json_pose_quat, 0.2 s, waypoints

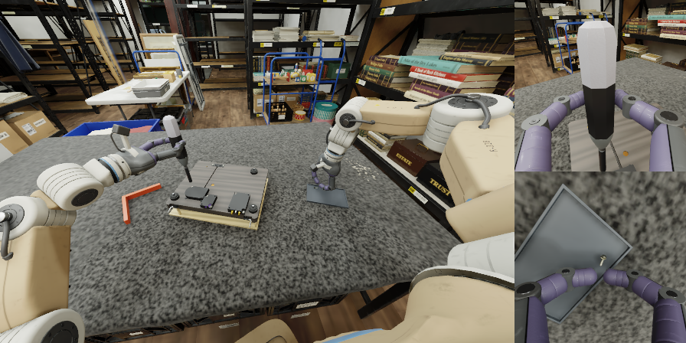R 438 -490 781, 12 2 -99, 99 -4 12, 6, tips 0 -11 130, 0 11 131. L 608 -36 1009, 58 -81 -11, -81 -58 2, 25, tips 0 21 145, 0 -21 146. Base. Head -28 39. Camera 112 -42 1258, 69 -36 -63, -46 -89 0
{"right": {"position": [0.438, -0.490, 0.781], "rotation": [0.033, 0.719, 0.693, 0.050], "gripper": 0.006, "thumb": [0.000, -0.011, 0.130], "index": [0.000, 0.011, 0.131]}, "left": {"position": [0.608, -0.036, 1.009], "rotation": [0.311, 0.665, -0.336, 0.590], "gripper": 0.025, "thumb": [0.000, 0.021, 0.145], "index": [0.000, -0.021, 0.146]}, "base": [0.000, 0.000, 0.000], "head": [-0.482, 0.681]}

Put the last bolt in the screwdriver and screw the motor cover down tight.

{"right": {"position": [0.439, -0.490, 0.779], "rotation": [0.030, 0.691, 0.721, 0.051], "thumb": [0.000, -0.012, 0.130]}, "left": {"position": [0.608, -0.036, 1.010], "gripper": 0.010, "thumb": [0.000, -0.009, 0.131], "index": [0.000, 0.022, 0.121]}}
